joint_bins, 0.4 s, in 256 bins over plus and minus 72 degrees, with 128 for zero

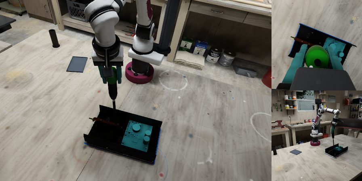R joints -4 28 73 -40 115 123, 386 18 1043, -24 -4 -97, -39 92 6, 37. Camera 760 214 1432, -67 -20 -72, -36 93 8

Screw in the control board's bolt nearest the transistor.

115 141 115 124 136 147 65
